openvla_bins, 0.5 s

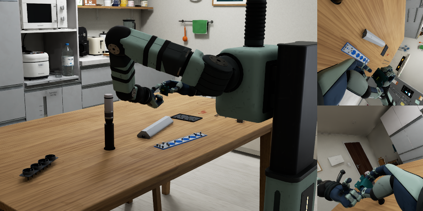R 31 -68 1679, -57 28 -78, -82 -33 47, 21, tips 12 22 104, 20 55 106, 5 56 105, -8 36 47. L 8 -55 1642, 60 -48 64, -1 -81 -59, 32, tips 12 -9 104, 13 -70 106, 5 -37 62, -9 -34 56. Base. Camera 1326, 1 -97 -23

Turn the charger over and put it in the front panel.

127 143 132 153 141 112 18 129 129 127 128 128 128 127 127 127 128 128 128 79 133 58 114 139 144 103 128 128 128 128 128 128 128 128 128 128 128 128 128 128 128
